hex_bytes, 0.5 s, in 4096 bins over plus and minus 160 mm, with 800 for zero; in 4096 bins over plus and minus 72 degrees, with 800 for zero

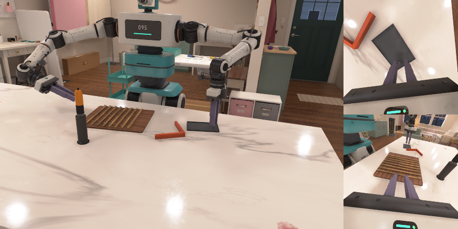R -459 398 1193, 90 44 -5, -6 0 -100, 25. L 211 461 1097, 1 100 0, 48 0 87, 22. Base. Camera 495, 1 37 93, 100 -4 0

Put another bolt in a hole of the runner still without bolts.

800800800800800800CEE7D97B67667EB7E9372E53800800800
